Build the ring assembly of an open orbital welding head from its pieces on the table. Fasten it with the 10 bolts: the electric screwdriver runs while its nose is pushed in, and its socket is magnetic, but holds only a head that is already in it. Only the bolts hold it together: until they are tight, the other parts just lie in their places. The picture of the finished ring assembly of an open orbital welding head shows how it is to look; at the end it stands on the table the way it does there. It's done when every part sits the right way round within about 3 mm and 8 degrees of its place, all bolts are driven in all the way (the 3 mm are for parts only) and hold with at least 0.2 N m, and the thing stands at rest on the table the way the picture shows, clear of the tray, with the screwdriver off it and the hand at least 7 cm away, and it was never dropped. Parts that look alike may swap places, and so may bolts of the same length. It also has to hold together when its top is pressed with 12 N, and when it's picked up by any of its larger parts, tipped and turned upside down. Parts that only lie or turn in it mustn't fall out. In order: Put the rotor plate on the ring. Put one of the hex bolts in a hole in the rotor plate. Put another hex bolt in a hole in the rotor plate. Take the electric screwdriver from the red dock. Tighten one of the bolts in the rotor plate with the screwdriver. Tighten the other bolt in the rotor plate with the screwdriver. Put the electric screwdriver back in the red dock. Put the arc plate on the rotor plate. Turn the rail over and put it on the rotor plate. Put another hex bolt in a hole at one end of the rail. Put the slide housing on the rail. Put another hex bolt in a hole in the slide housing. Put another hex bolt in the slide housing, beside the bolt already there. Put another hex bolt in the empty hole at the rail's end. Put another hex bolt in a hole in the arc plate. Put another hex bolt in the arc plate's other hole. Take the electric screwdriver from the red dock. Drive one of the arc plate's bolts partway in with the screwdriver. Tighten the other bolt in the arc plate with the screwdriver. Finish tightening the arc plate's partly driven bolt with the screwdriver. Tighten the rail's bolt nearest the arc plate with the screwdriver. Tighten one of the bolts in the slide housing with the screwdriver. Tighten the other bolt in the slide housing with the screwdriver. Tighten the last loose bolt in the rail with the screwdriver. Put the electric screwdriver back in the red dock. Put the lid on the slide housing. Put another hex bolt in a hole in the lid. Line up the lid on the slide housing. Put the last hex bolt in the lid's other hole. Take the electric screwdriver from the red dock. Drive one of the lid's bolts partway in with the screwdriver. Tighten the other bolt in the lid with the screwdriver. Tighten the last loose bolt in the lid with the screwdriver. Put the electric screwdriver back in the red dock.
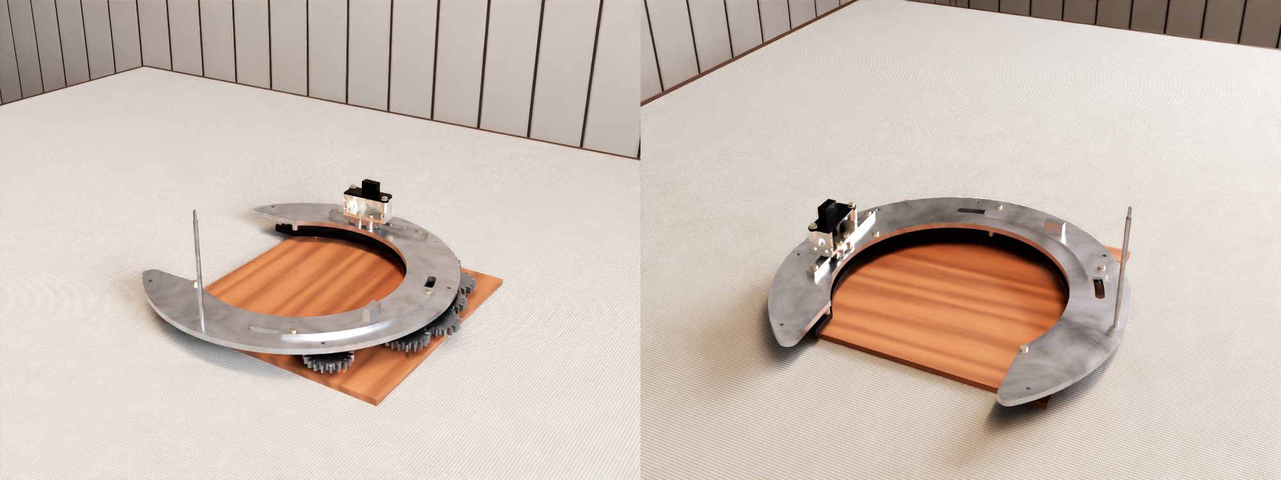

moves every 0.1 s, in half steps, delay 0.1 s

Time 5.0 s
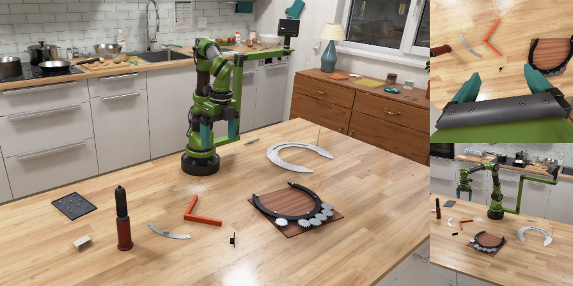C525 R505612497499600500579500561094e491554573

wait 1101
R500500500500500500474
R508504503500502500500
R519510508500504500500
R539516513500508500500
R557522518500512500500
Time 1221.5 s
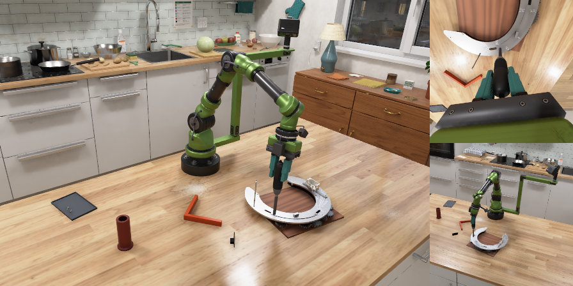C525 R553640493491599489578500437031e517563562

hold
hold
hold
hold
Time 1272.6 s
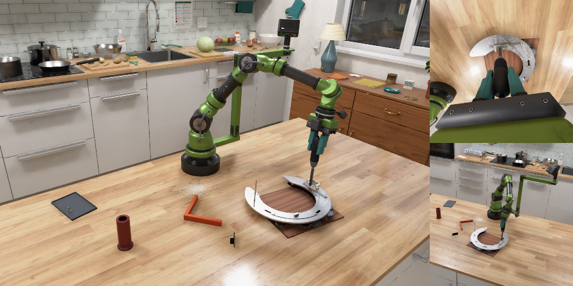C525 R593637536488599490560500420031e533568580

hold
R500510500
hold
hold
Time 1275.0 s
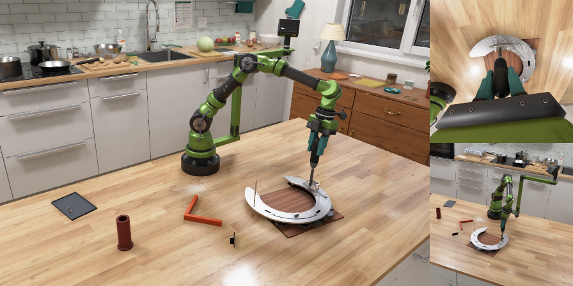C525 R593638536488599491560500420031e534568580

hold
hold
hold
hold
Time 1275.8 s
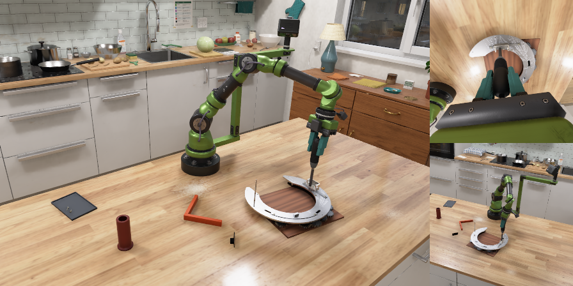C525 R593638536488599491560500420031e534568580

hold
hold
hold
hold
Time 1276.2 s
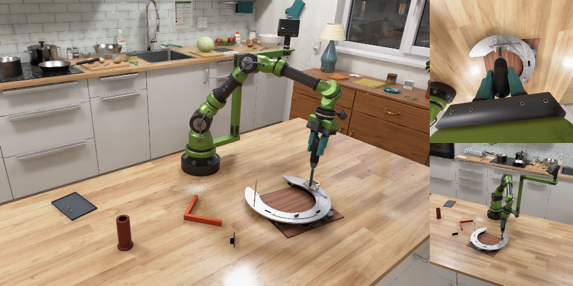C525 R593638536488599491560500420031e534568580

hold
hold
hold
hold
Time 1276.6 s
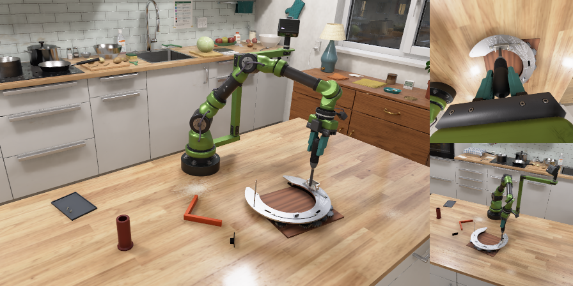C525 R593638536488599491560500420031e534568580

hold
hold
hold
hold
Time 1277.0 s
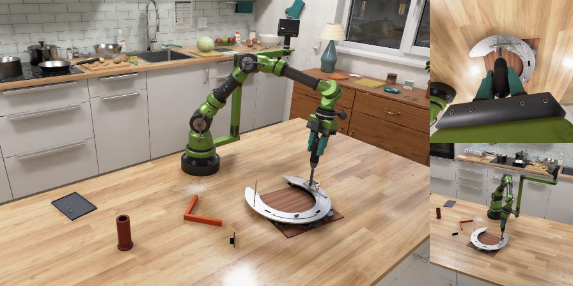C525 R593638536488599491560500420031e534568580

hold
hold
hold
hold
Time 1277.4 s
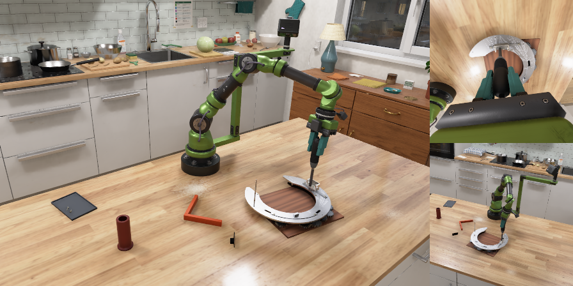C525 R593638536488599491560500420031e534568580

hold
hold
hold
hold
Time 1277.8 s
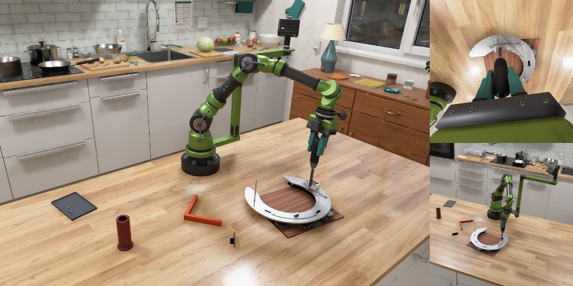C525 R593638536488599491560500420031e534568580

hold
hold
hold
hold
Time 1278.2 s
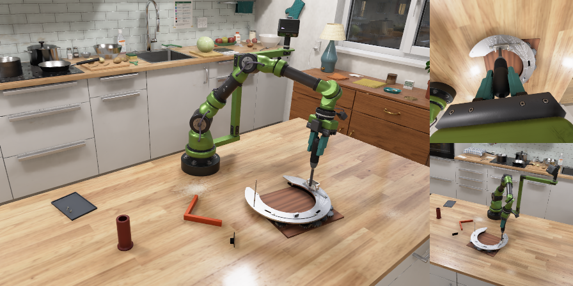C525 R593638536488599491560500420031e534568580

hold
hold
hold
hold
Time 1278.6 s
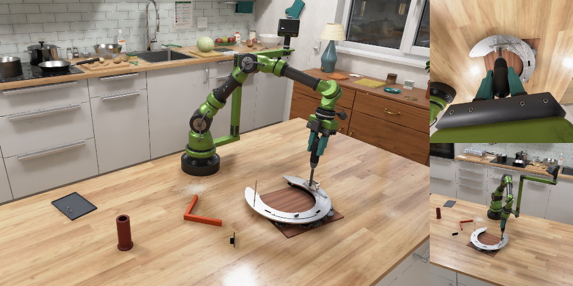C525 R593638536488599491560500420031e534568580

hold
hold
hold
hold
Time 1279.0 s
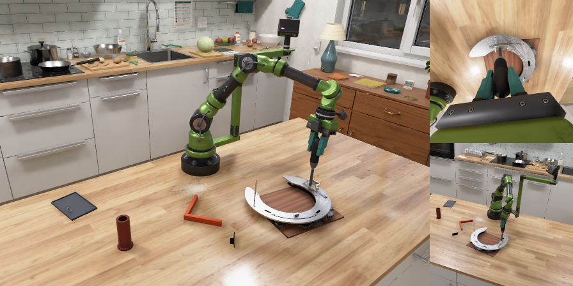C525 R593638536488599491560500420031e534568580

hold
hold
hold
hold
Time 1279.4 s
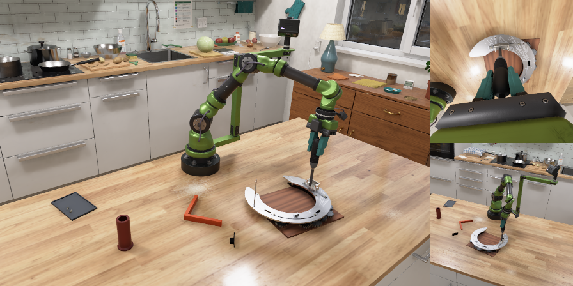C525 R593638536488599491560500420031e534568580

hold
hold
hold
hold
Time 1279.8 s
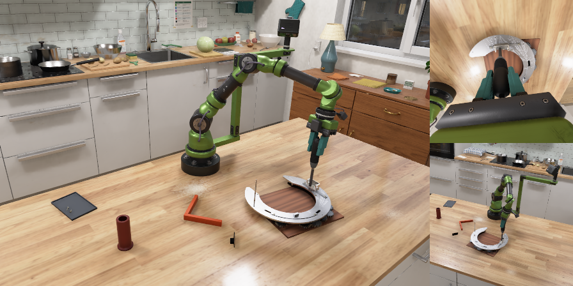C525 R593638536488599491560500420031e534568580

hold
hold
hold
R500504500
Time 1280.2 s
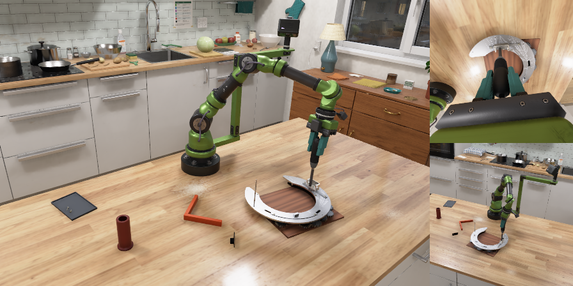C525 R593638536488599491560500420031e534568580

R500496500
R500484502
R500472502
R498452502
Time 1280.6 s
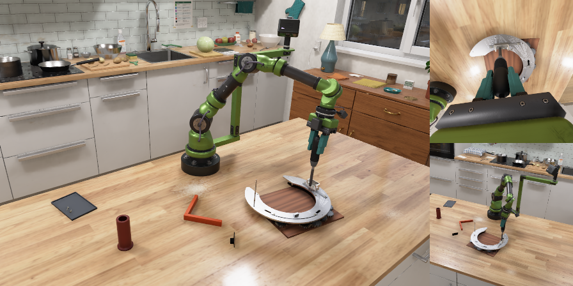C525 R593635536488599490560500420031e534568580

R500448496
R507450487
R512464481
R507500483
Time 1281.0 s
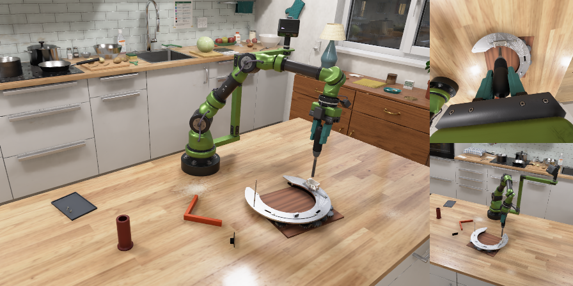C525 R594625534488599490560500420031e533568579

R503528492
R500534498
R502526500
R502516500502500500500
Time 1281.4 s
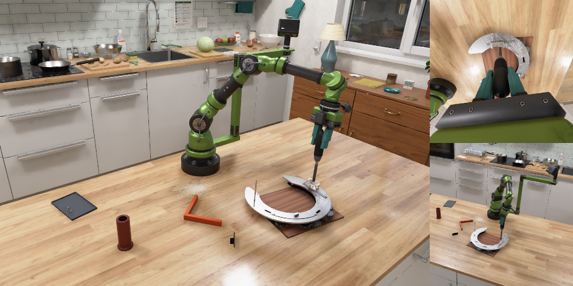C525 R595630533488599490560500420031e535569578

R500510502
hold
hold
hold
hold
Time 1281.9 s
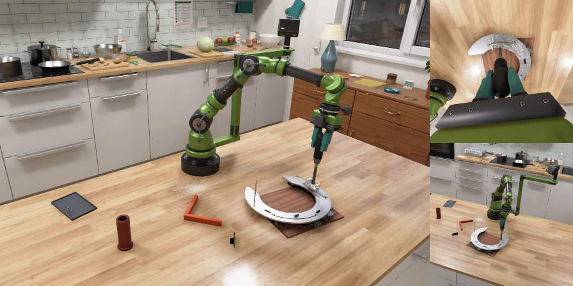C525 R595632533488599491560501420031e535569578

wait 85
R500500500
R502506498
R502510498
R500510500
R500506502
